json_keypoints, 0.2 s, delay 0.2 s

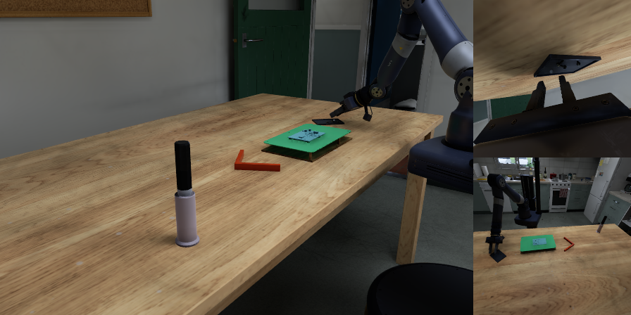R 644 -55 34, 80 14 -58, -17 99 0, 30. Base. Camera -494 1226 417, 78 -53 -33, -57 -82 -1
{"arm": {"points": [547.8, -71.6, 103.1, 648.5, -79.7, 33.7, 640.0, -30.5, 33.5]}, "base": [0.0, 0.0, 0.000]}

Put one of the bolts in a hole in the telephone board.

{"arm": {"points": [548.3, -70.1, 95.8, 647.9, -71.4, 26.2, 640.8, -33.2, 26.1]}}
